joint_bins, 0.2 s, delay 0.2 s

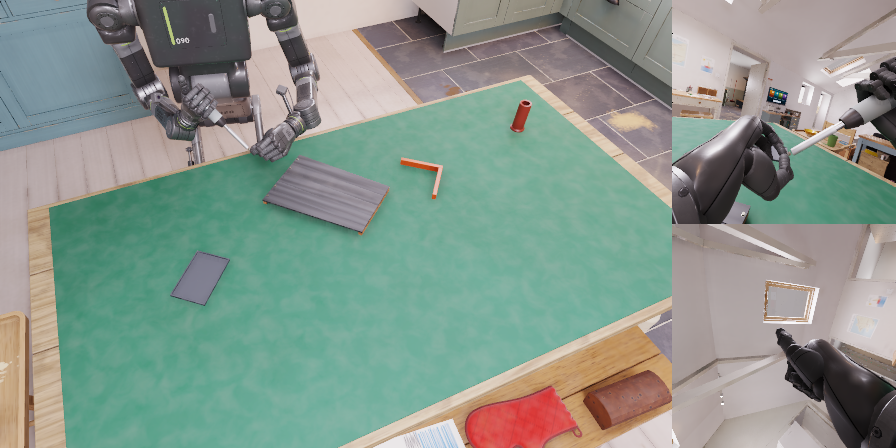R joints -14 -1 -27 117 145 -46 -44, 262 36 1097, -21 75 63, 88 -14 45, 0, tips 64 96 80, 22 38 69, 5 37 69, -11 34 67, -28 42 72. L joints -19 15 3 123 89 -41 -19, 352 107 912, 23 -89 -40, -87 -1 -48, 0, tips 19 -41 106, 19 -53 107, 7 -45 62, -10 -43 56, -22 -42 51. Torso joints 309. Base. Camera 1406 170 1826, -64 11 -76, 16 99 1

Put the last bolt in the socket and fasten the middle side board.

128 128 128 128 128 128 128 0 128 128 128 128 128 128 128 128 128 128 128 128 128 128 128 127 128 128 129 128 128 128 0 128 128 128 128 128 128 128 128 128 128 128 128 128 128 128 128 128 128 128
